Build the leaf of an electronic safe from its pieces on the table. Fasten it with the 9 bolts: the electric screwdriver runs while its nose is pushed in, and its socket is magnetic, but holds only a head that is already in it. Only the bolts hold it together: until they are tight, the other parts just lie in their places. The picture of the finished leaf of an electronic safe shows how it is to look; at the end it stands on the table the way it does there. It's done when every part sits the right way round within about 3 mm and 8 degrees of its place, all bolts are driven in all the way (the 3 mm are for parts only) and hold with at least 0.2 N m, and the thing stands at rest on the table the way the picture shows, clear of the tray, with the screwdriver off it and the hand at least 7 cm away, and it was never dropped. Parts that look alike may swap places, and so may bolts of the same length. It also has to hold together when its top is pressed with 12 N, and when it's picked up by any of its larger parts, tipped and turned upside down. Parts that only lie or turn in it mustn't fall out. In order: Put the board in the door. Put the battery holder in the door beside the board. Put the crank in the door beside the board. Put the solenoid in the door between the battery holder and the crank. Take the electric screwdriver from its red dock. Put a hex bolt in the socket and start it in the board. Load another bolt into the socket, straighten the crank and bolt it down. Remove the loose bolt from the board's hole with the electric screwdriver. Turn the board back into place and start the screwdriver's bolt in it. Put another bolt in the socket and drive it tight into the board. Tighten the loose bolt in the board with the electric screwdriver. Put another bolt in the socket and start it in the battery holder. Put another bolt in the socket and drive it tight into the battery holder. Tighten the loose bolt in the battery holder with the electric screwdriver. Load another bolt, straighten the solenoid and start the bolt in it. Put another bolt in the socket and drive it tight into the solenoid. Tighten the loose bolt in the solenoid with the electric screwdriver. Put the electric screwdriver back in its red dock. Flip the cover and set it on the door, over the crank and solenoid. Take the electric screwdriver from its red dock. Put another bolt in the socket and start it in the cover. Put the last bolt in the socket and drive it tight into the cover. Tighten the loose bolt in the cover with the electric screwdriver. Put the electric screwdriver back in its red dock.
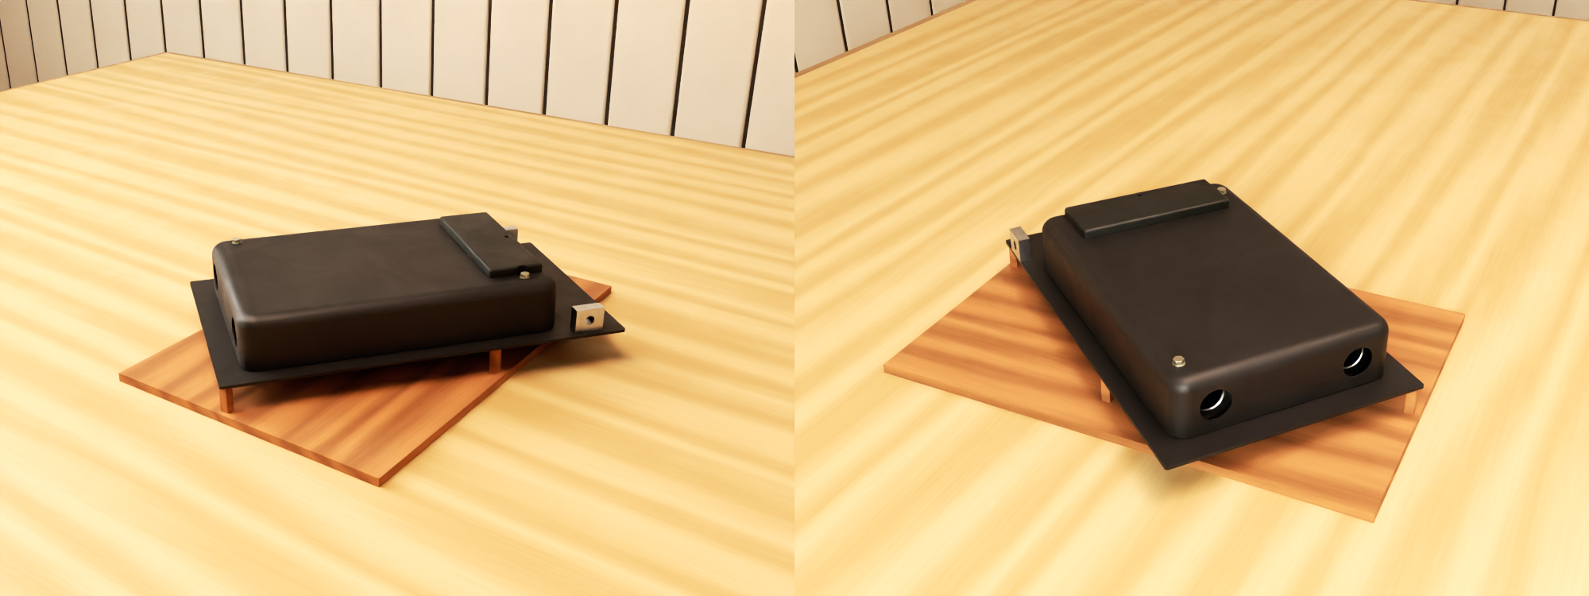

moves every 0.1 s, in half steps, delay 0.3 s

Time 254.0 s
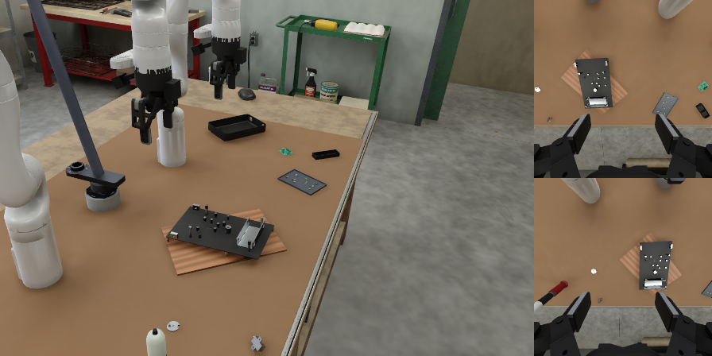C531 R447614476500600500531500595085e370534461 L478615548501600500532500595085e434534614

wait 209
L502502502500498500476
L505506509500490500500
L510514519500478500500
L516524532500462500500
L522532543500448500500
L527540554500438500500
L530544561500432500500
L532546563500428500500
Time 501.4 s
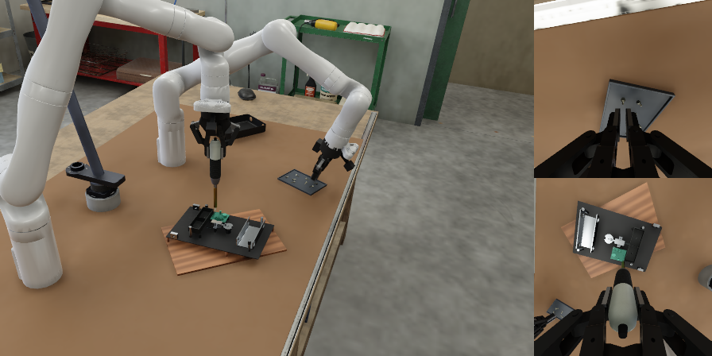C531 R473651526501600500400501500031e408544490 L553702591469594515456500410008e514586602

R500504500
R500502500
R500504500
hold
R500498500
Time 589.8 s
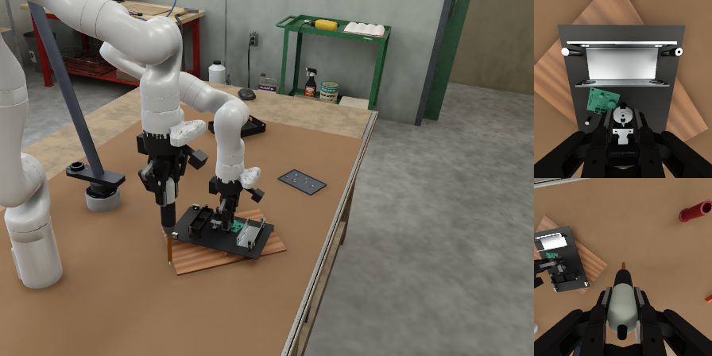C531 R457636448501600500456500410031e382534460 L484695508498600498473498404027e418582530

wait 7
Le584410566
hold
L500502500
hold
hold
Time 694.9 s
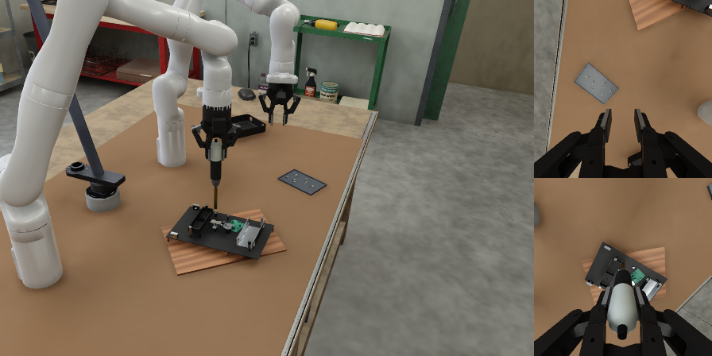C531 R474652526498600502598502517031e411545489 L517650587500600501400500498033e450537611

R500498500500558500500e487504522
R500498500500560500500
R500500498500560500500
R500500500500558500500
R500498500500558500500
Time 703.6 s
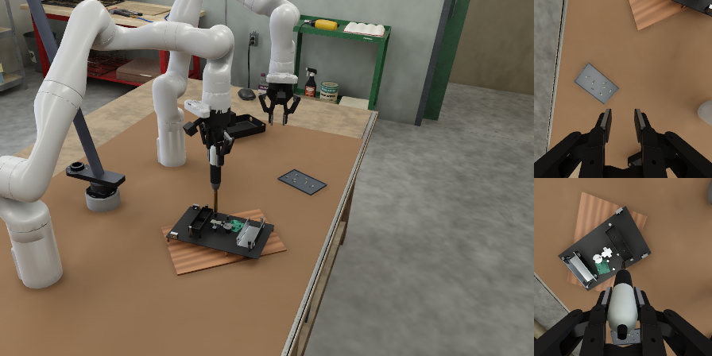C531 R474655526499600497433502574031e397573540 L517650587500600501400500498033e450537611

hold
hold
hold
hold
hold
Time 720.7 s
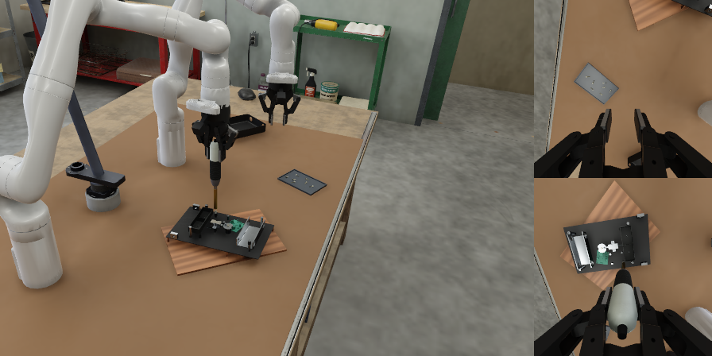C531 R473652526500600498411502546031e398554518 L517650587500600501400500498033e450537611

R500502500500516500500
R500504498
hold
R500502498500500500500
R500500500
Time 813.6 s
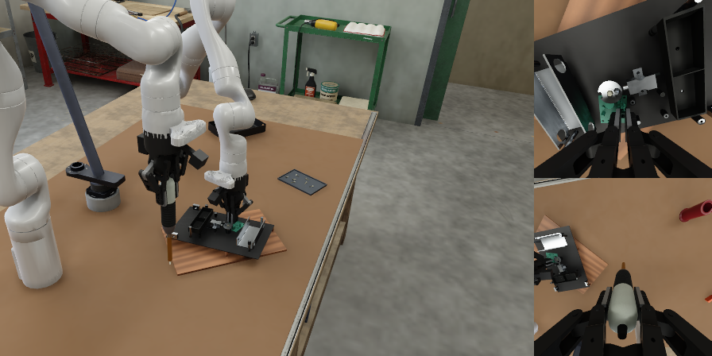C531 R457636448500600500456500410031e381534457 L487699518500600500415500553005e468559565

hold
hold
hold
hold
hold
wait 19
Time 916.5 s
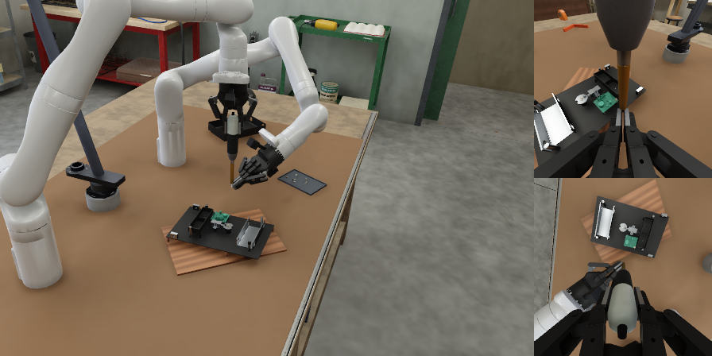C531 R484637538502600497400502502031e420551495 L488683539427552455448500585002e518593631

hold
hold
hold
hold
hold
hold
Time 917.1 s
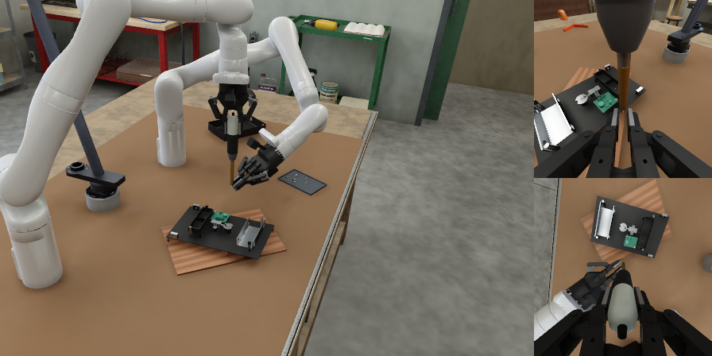C531 R484637538502600497400502502031e420551495 L488683539427552455448500585011e518593631

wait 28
L504498503
R500496500 L507494505
R500492498 L517488510
R501490496 L526484516502498500500
R498492488 L537482523512492504500
R495500475 L542482530521484507503
R494510457 L544488532537472513503
R492518442 L544496534548464516503
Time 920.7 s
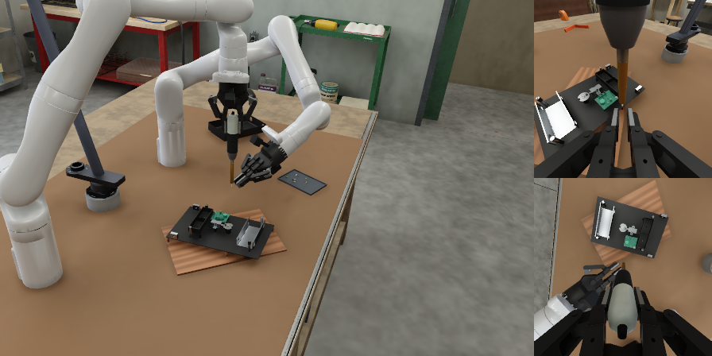C531 R484636537502600497400502502031e420551494 L491681541428552455447499585011e518592632

R490522438502498500500 L538504531552460517497
R490524440 L534508531552458517500
R491524448 L533510529550456517500
R493526459 L535508529548454516500
R494528469 L533508529547454514500
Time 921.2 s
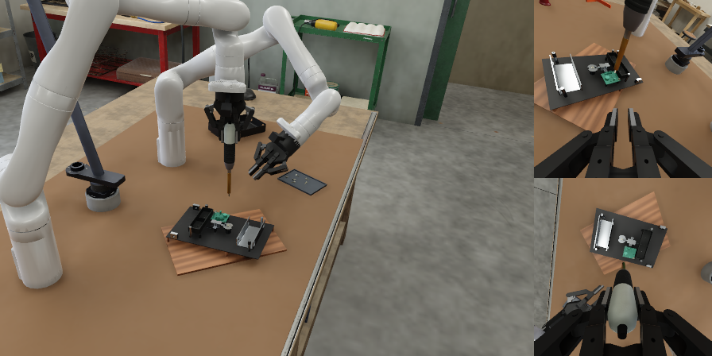C531 R483640526502600497400502501031e416547487 L502678550433559456430467563014e513583631

R496526481 L531508528547454514500
R499524490 L531508528545452514500e480470467
R501518496 L533508527543452514500
R498514498 L533506527543450514500
R500510500 L533508529540450515500
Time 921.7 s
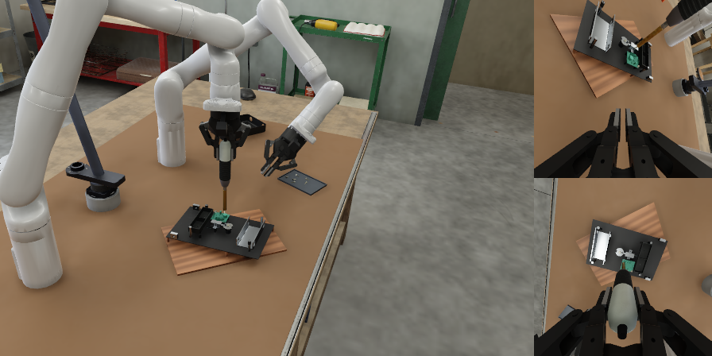C531 R481647516502600498400502501031e413544483 L510681558441568458422438509006e508575625

R500504500 L532506531539450513500
R500504500 L531508528539450513500
L531506526537448513500
R500500502 L533508529535446513500
L533508527533446510500
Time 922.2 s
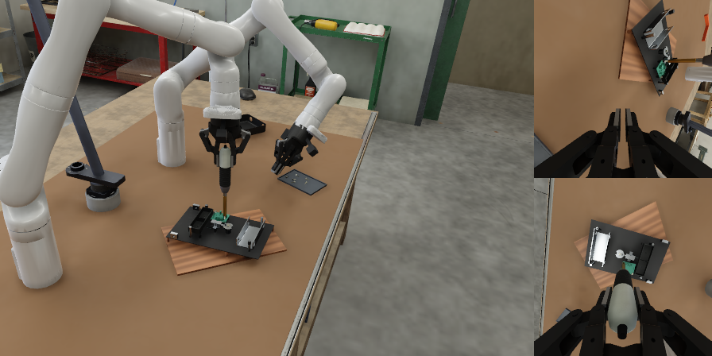C531 R481651515502600497400502501031e414545483 L519683565449576460441435452006e504570619

L531508526533446510500
L531508526531446512500
L531506526531444512500
L531506526529444510500
L533506527527444510500
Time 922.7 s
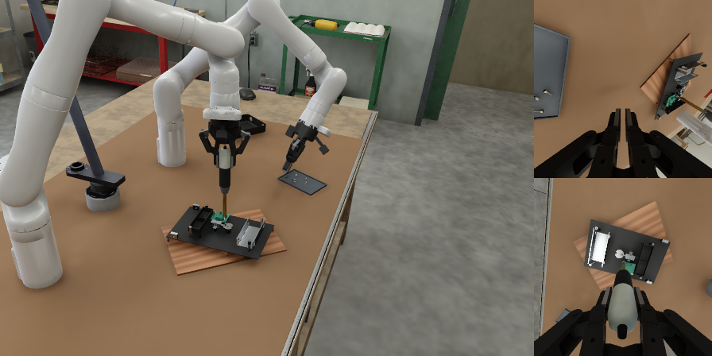C531 R481651515502600497400502501031e414545483 L527685573459583462481452414006e501567613

L533508529527442510500
L531508526525442509500
L531506526523442509500
L533508529523440509500
L531512526521438509500
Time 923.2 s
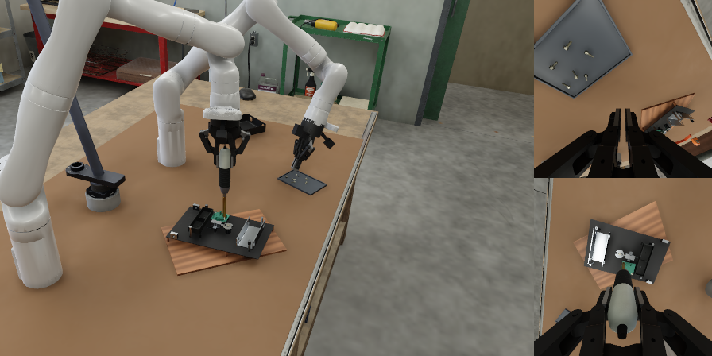C531 R481651515502600497400502501031e414545483 L535686580469588465533476409006e499566609

L529518526519442507500
L523526521516456504500e505510474
L514532514510470503500
L505540507
L501542504502496500500
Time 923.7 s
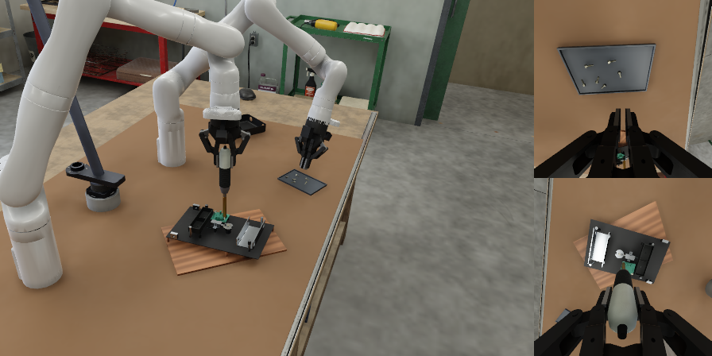C531 R481651515502600497400502501031e414545483 L543689587480593468578496437006e499566604

L500540498
L500534500
L502522500
L502514502
hold
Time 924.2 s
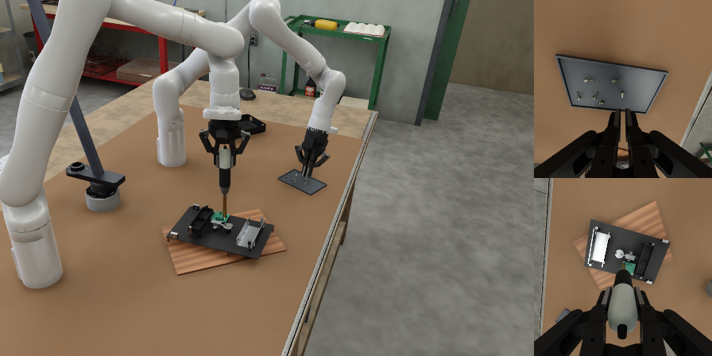C531 R481651515502600497400502501031e414545483 L545699588482594470585500448006e503571601

hold
hold
hold
hold
hold
hold
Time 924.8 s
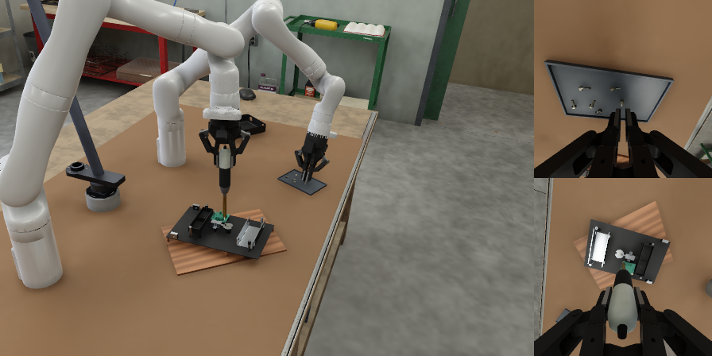C531 R481651515502600497400502501031e414545483 L545702589482594470585500448006e504573601

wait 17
R500500500
R500504500
R500506500
R500506498
R500504500
R500504500
R500502500
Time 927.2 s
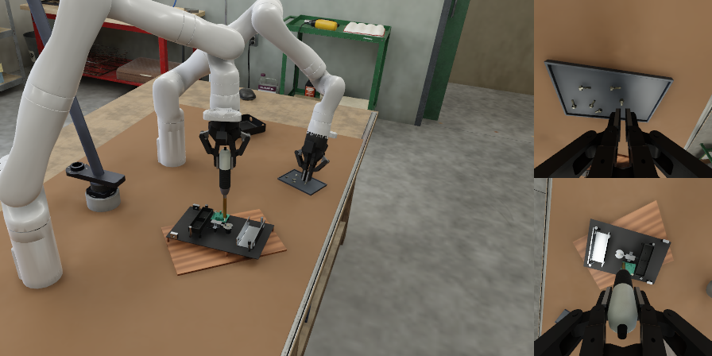C531 R481653515502600497400502501031e415545483 L545702588482594470585500448006e504573601

R500498500
hold
hold
hold
hold
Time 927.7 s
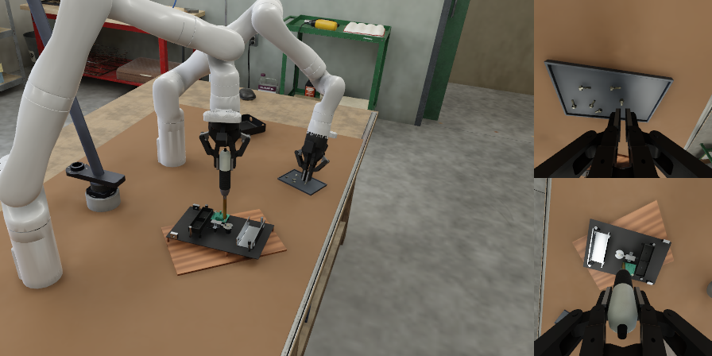C531 R481653515502600497400502501031e415545483 L545702588482594470585500448006e504572601

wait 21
R500496500
hold
hold
hold
R500500500
R500502502
R500504502
R500504500
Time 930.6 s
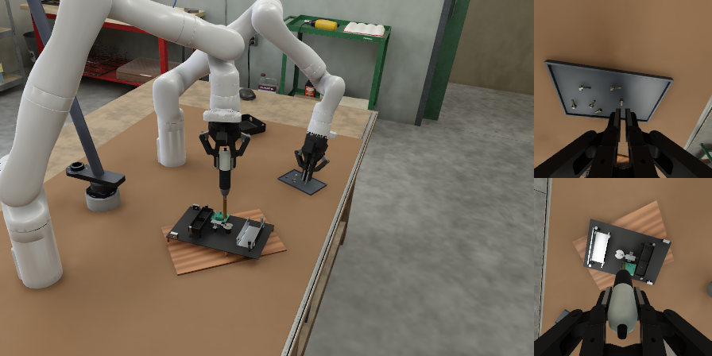C531 R481653515502600497400502501031e415545483 L545702588482594470585500448006e504573601

R498502498
R498502498
R498502500
R500502500
R500502500
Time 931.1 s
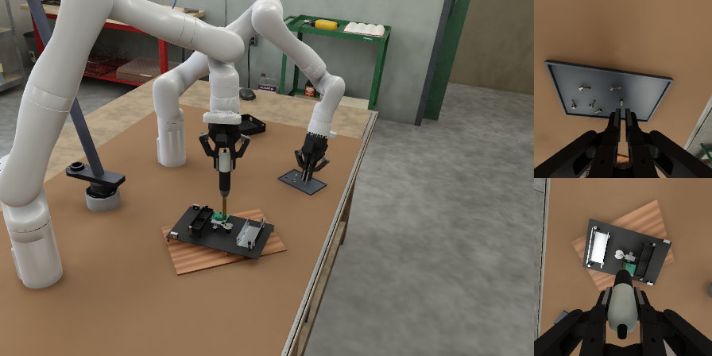C531 R481654515502600497400502501031e415545484 L545702588482594470585500448006e504572601

R500504500
R500498500
hold
hold
hold
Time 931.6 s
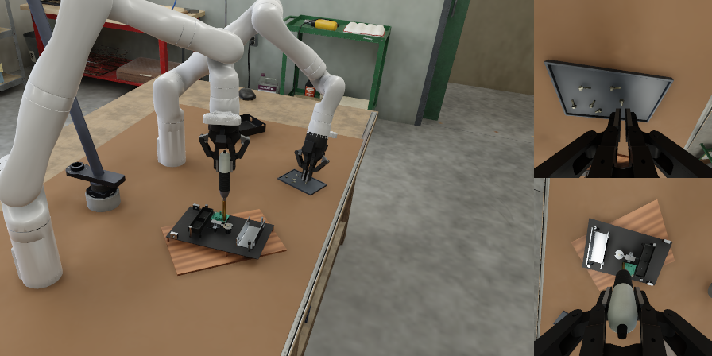C531 R481655515502600497400502501031e415545484 L545702588482594470585500448006e504572601

hold
hold
hold
hold
hold
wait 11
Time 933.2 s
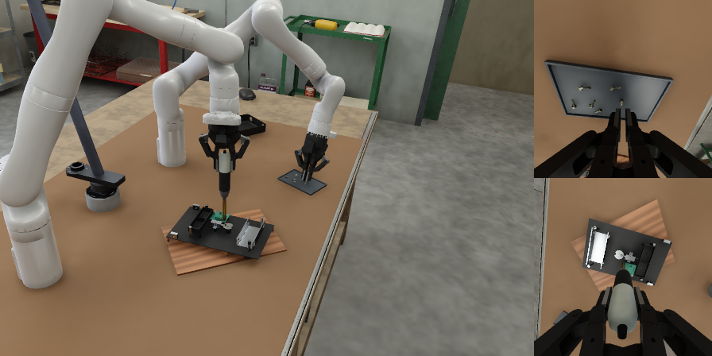C531 R481655515502600497400502501031e415545484 L545702588482594470585500448006e504572601

hold
hold
hold
hold
hold
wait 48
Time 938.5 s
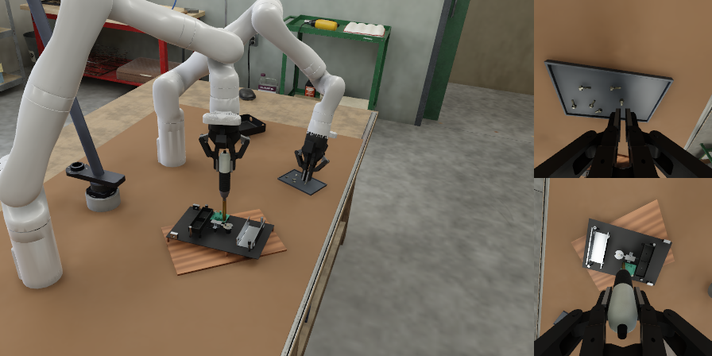C531 R481655515502600497400502501031e415545484 L545702588482594470585500448006e504573601

hold
hold
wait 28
R500500500
R498504500
R498508500
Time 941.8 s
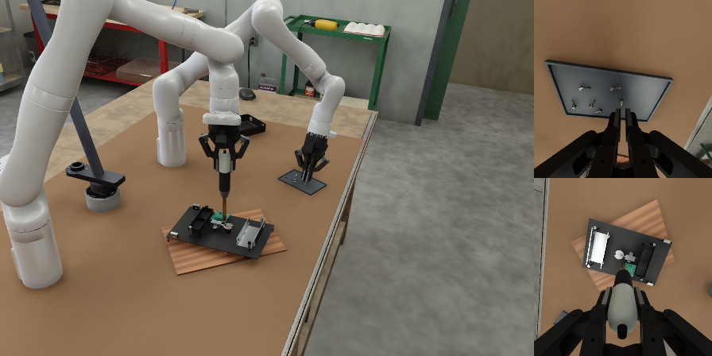C531 R481655515502600497400502501031e415545484 L545702588482594470585500448006e504573601

R498512498
R500514500
hold
R500512500
hold
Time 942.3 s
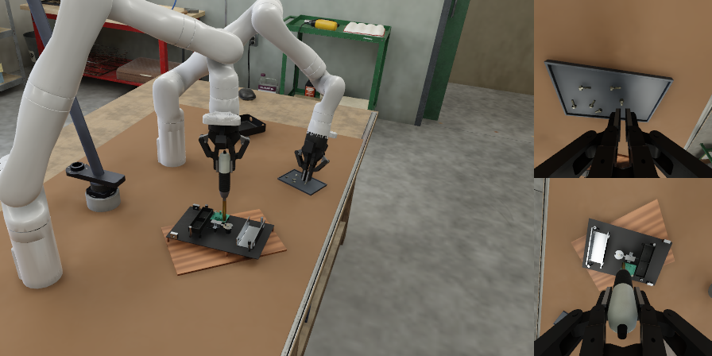C531 R481655515502600497400502501031e415545484 L545702588482594470585500448006e504572601

hold
hold
hold
hold
hold
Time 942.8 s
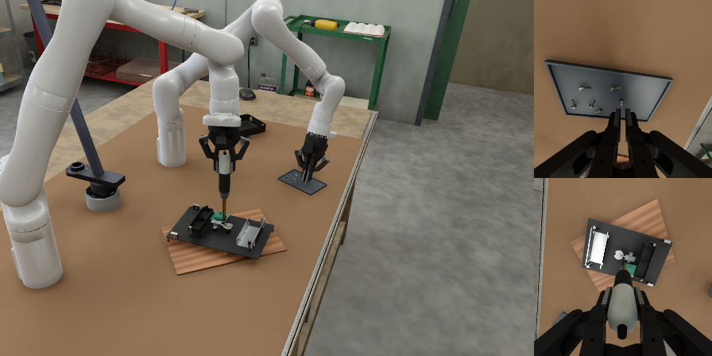C531 R481655515501600497400502501031e415546484 L545702588482594470585500448006e504572601

hold
hold
hold
R500506500
R498504500
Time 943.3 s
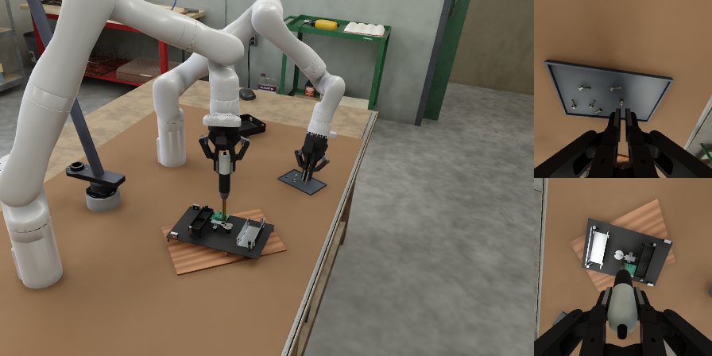C531 R481656515502600497400502501031e415546484 L545702588482594470585500448006e504573601

R498502500
R500502498
R500502498
hold
hold
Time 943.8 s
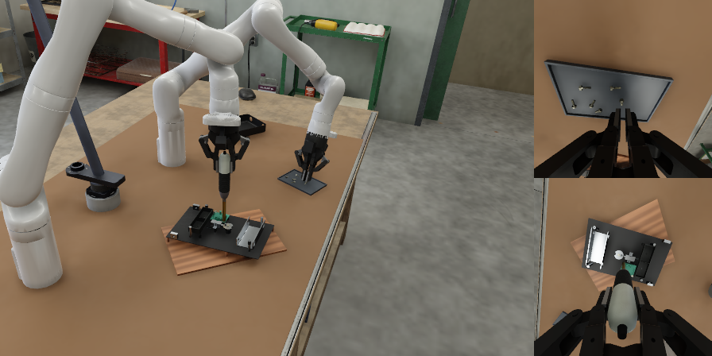C531 R481655515502600497400502501031e415546484 L545702588482594470585500448006e504573601

hold
hold
hold
hold
hold
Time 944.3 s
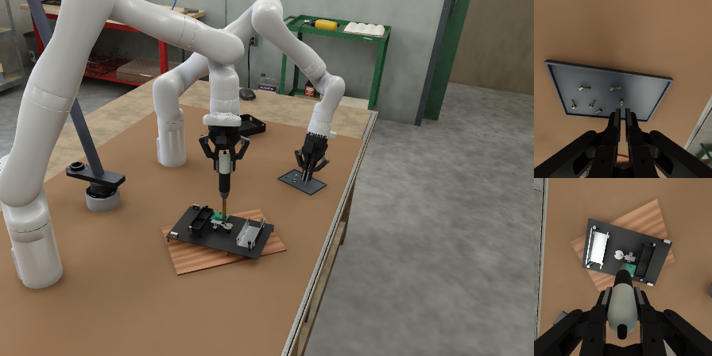C531 R481655515501600498400501501031e415546484 L545702588482594470585500448006e504572601

hold
hold
hold
hold
hold
hold
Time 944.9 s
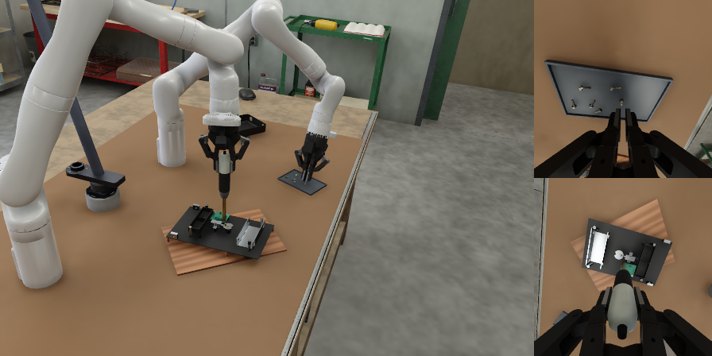C531 R481655515502600498400502501031e415545483 L545702588482594470585500448006e504572601

hold
hold
hold
hold
hold
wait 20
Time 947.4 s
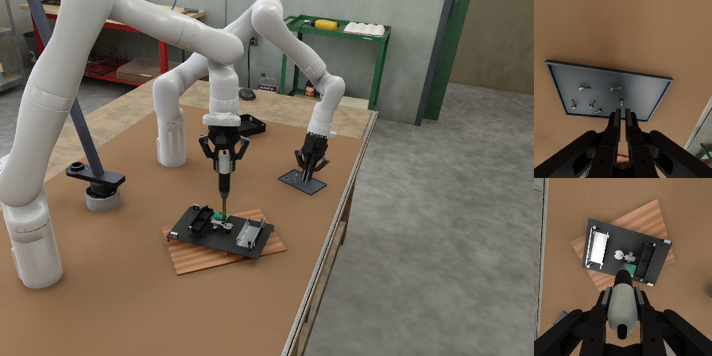C531 R481655515502600498400502501031e415545484 L545702588482594470585500448006e504573601

hold
hold
hold
hold
hold
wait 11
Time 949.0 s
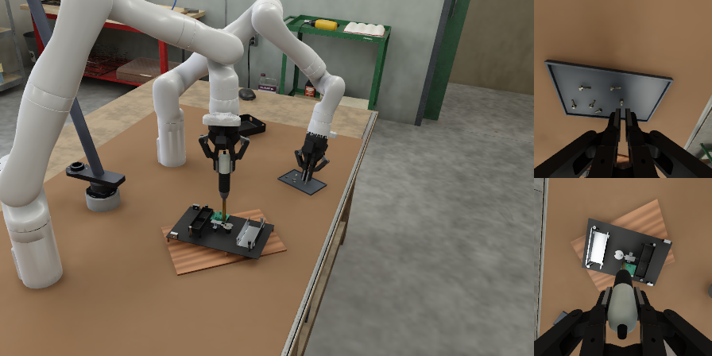C531 R481655515502600498400502501031e415545484 L545702588482594470585500448006e504573601

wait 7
R500506500
R500508500
R500512500
R500514500
hold
hold
hold
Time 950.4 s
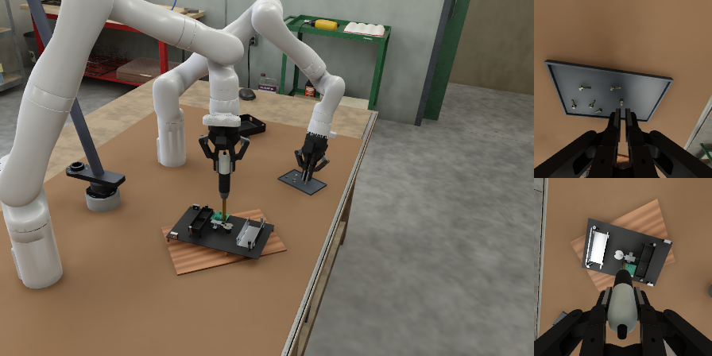C531 R481656515502600498400502501031e415546484 L545702588482594470585500448006e504573601

R498512500
hold
hold
hold
hold
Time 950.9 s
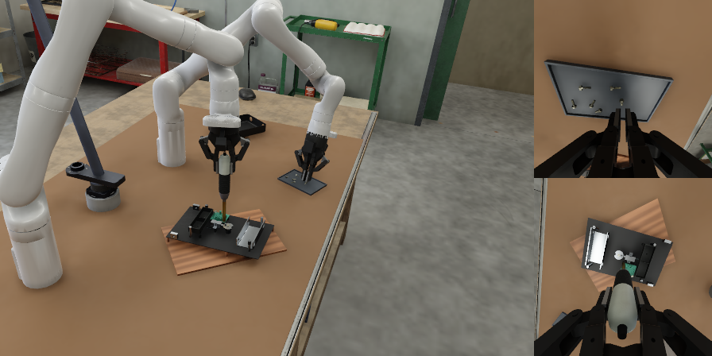C531 R481656515502600497400502501031e415546484 L545702588482594470585500448006e504572601

hold
R500510500
hold
R500512500
hold
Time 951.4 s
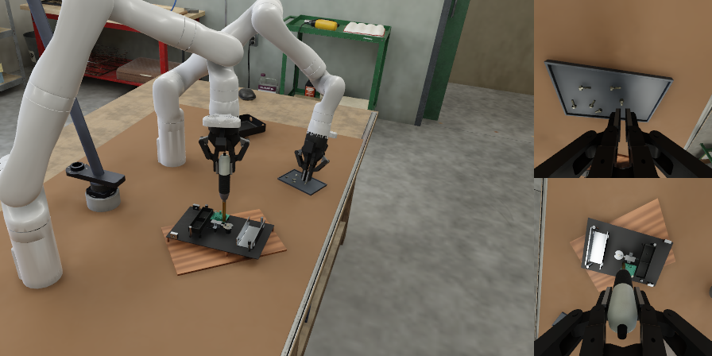C531 R481656515502600497400502501031e415546484 L545702588482594470585500448006e504573601

hold
hold
hold
hold
hold
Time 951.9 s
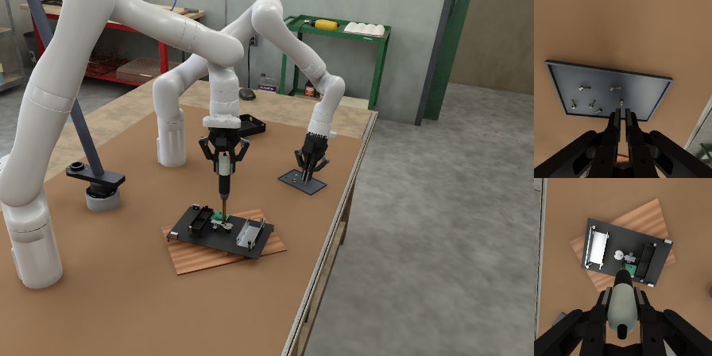C531 R481657515502600497400502501031e416546484 L545702588482594470585500448006e504572601

R500512498
hold
R500512500
hold
hold
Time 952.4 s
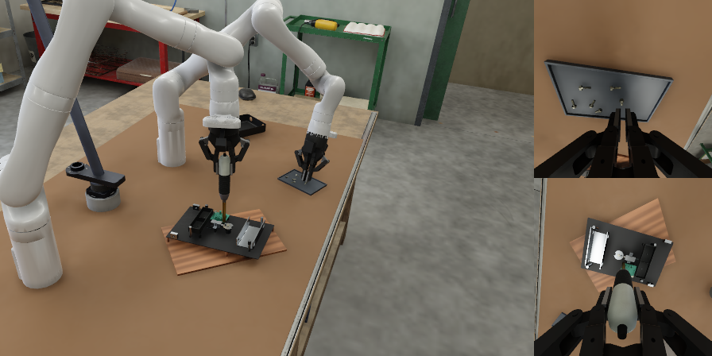C531 R481657515502600497400502501031e416546484 L545702588482594470585500448006e504572601

hold
hold
hold
hold
hold
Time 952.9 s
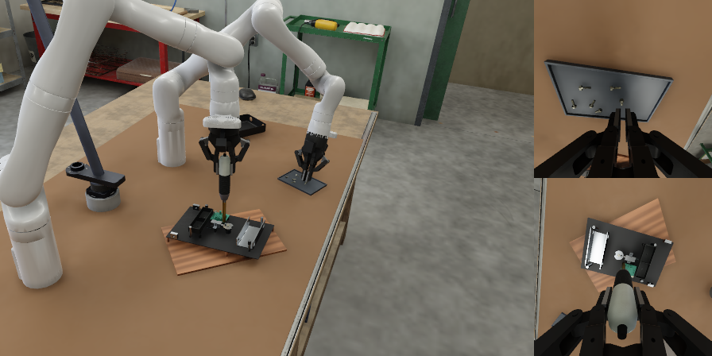C531 R481657515502600497400502501031e416546484 L545702589482594470585500448006e504572601

hold
R498510500
R500504500
R500500500
R500496500
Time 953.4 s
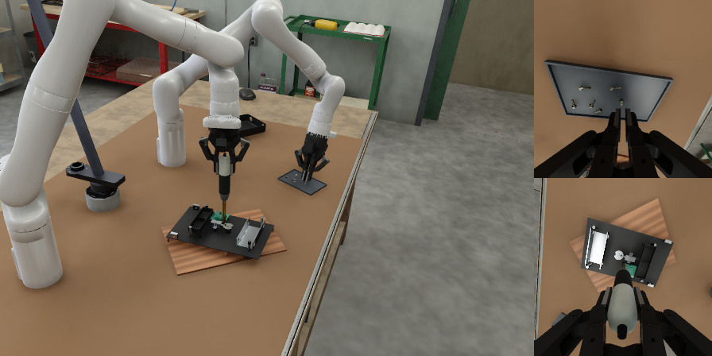C531 R481657515502600497400502501031e416546484 L545702589482594470585500448006e504572601

R498498500
hold
R500500500
hold
hold
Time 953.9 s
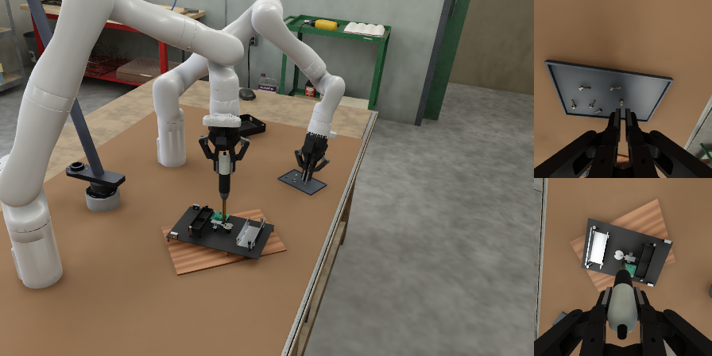C531 R481656515502600498400502501031e415546484 L545702588482594470585500448006e504573601

hold
hold
hold
hold
hold
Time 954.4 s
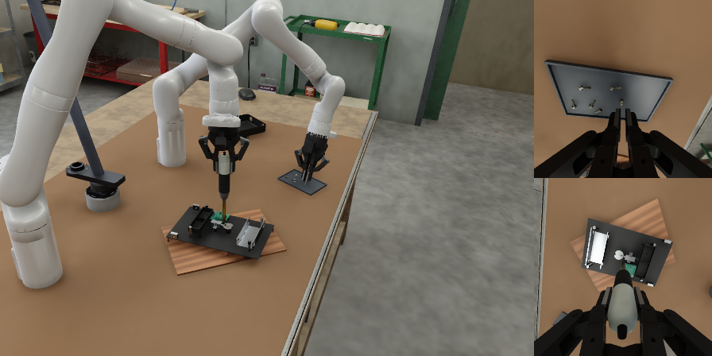C531 R481656515502600498400502501031e415545484 L545702588482594470585500448006e504573601

hold
hold
hold
R500498500
R500494500
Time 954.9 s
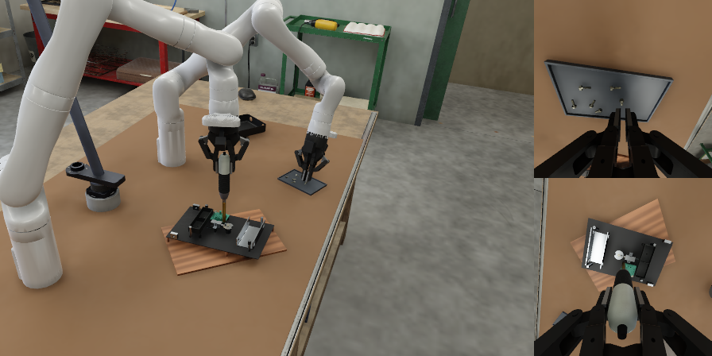C531 R480656515502600497400502501031e415545484 L545702589482594470585500448006e504573601

R497486504
R495476507
R487470520
R480478532500500502500
R474488541
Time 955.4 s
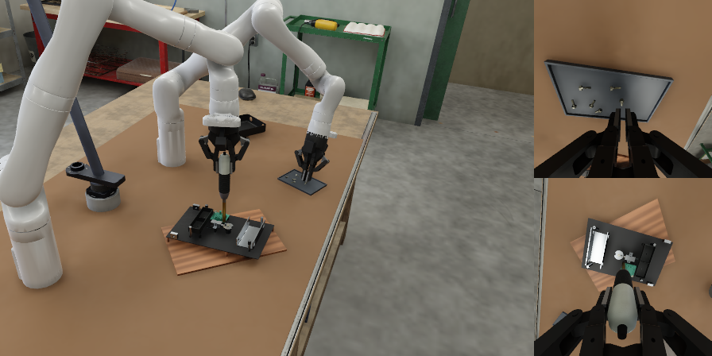C531 R481656515502600498400502501031e415545484 L545702589482594470585500448006e504573601

R472496541
R480506530
R487508520
R495508509
R497506504
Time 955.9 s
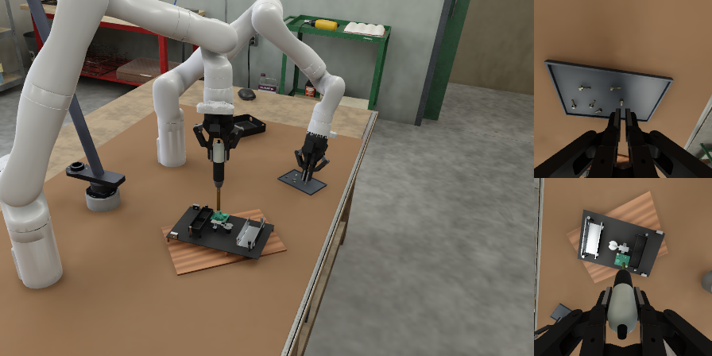C531 R475651523501600497400501501031e412545486 L545702588482594470585500448006e504573601

hold
R500500498
hold
hold
hold
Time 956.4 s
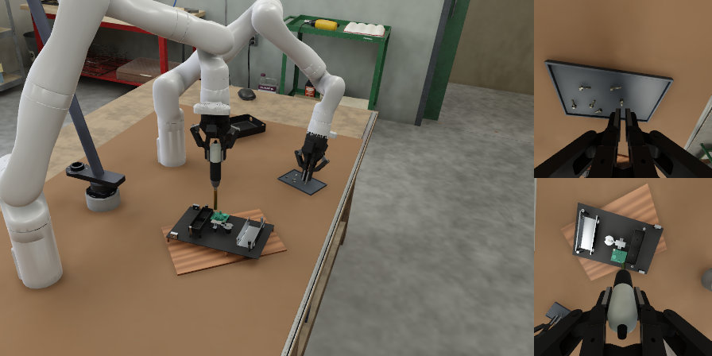C531 R473653526501600497400501501031e412545487 L545702589482594470585500448006e504573601

R500498500
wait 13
R502500500
R502504500
R502506500
R500504500
R500502500
R498502500
